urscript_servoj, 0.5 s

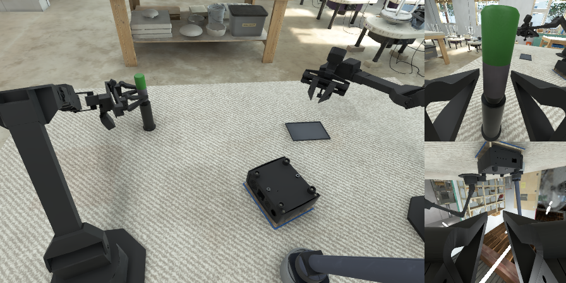R joints 17 53 48 77 122 73, 450 -177 182, -77 64 -9, -64 -77 0, 22. L joints -13 29 98 88 80 53, 554 380 151, 34 -93 -13, -94 -34 0, 45. Camera -121 261 625, 67 -13 -73, -14 -99 5
servoj([0.2897, 0.9309, 0.8400, 1.3389, 2.1223, 1.2812]) # right
rq_move(171) # right
servoj([-0.2315, 0.5100, 1.7160, 1.5379, 1.3970, 0.9277]) # left
rq_move(81) # left

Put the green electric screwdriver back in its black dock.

servoj([-0.2507, 0.5021, 1.7215, 1.5269, 1.4174, 0.9281]) # left
rq_move(44) # left
